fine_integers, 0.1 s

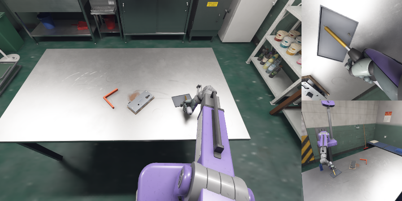R 569 -21 46, 3 95 -31, -20 -30 -93, 0, tips 36 65 102, 19 32 74, 5 29 74, -8 26 69, -20 27 69. Base. Head 1 55. Camera 28 172 894, 57 1 -82, 2 -100 0
56905,-2123,4583,-18772,2128,1147,0,3618,6521,10172,1895,3150,7350,547,2856,7434,-791,2605,6858,-2010,2725,6877,0,0,0,171,9603

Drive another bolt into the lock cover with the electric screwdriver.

56885,-2124,4766,-18832,2142,1143,0,3411,6875,10007,1913,3047,6446,548,2851,7423,-851,2801,5158,-1716,2720,5171,2,3,0,157,9603
